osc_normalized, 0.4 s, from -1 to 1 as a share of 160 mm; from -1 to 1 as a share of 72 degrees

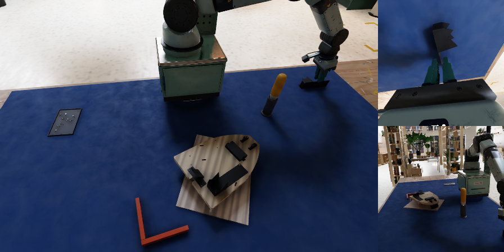R 37 640 59, -2 27 -96, -100 0 2, 14. Camera 740 -129 633, -65 12 -75, 16 99 2

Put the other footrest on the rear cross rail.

[0.006, -0.016, -0.169, -0.006, 0.000, -0.004, 1.00]
